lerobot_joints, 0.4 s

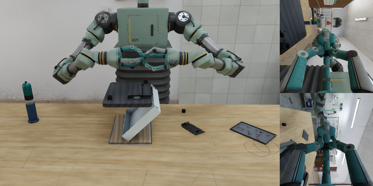R joints 33 36 -33 121 -83 54 150, 402 1 276, 0 100 0, 51 0 86, 14, tips 0 -16 145, 12 7 144, -12 7 144. L joints 39 45 -44 121 -67 45 -38, 402 17 276, 0 -100 1, 50 0 86, 14, tips 0 15 143, 13 -7 143, -13 -7 144. Torso joints 330. Base. Camera 1417 38 515, -93 -4 -37, -4 100 -1
{"right_j1.pos": 33.0, "right_j2.pos": 36.2, "right_j3.pos": -33.5, "right_j4.pos": 121.4, "right_j5.pos": -82.8, "right_j6.pos": 54.2, "right_j7.pos": 150.2, "right_grip.pos": 10, "right_thumb_x.pos": 0.0, "right_thumb_y.pos": -16.0, "right_thumb_z.pos": 144.5, "right_index_x.pos": 11.9, "right_index_y.pos": 7.3, "right_index_z.pos": 143.8, "right_middle_x.pos": -12.5, "right_middle_y.pos": 7.2, "right_middle_z.pos": 144.2, "left_j1.pos": 39.0, "left_j2.pos": 44.7, "left_j3.pos": -44.1, "left_j4.pos": 120.6, "left_j5.pos": -66.8, "left_j6.pos": 45.0, "left_j7.pos": -38.4, "left_grip.pos": 10, "left_thumb_x.pos": 0.0, "left_thumb_y.pos": 15.3, "left_thumb_z.pos": 143.4, "left_index_x.pos": 13.5, "left_index_y.pos": -7.5, "left_index_z.pos": 143.5, "left_middle_x.pos": -13.3, "left_middle_y.pos": -7.0, "left_middle_z.pos": 143.8, "t1.pos": 329.9, "forward.pos": 0.0, "left.pos": 0.0, "turn_left.pos": 0.0}

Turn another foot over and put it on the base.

{"right_j1.pos": 33.0, "right_j2.pos": 36.2, "right_j3.pos": -33.5, "right_j4.pos": 121.4, "right_j5.pos": -82.8, "right_j6.pos": 54.3, "right_j7.pos": 150.2, "right_grip.pos": 0, "right_thumb_x.pos": 0.0, "right_thumb_y.pos": -10.4, "right_thumb_z.pos": 142.3, "right_index_x.pos": 3.2, "right_index_y.pos": 2.2, "right_index_z.pos": 138.9, "right_middle_x.pos": -4.1, "right_middle_y.pos": 2.5, "right_middle_z.pos": 140.0, "left_j1.pos": 39.0, "left_j2.pos": 44.7, "left_j3.pos": -44.1, "left_j4.pos": 120.6, "left_j5.pos": -66.8, "left_j6.pos": 45.0, "left_j7.pos": -38.4, "left_grip.pos": 0, "left_thumb_x.pos": 0.0, "left_thumb_y.pos": 11.4, "left_thumb_z.pos": 142.3, "left_index_x.pos": 6.0, "left_index_y.pos": -3.9, "left_index_z.pos": 140.1, "left_middle_x.pos": -4.4, "left_middle_y.pos": -3.0, "left_middle_z.pos": 139.7, "t1.pos": 329.9, "forward.pos": 0.0, "left.pos": 0.0, "turn_left.pos": 0.0}
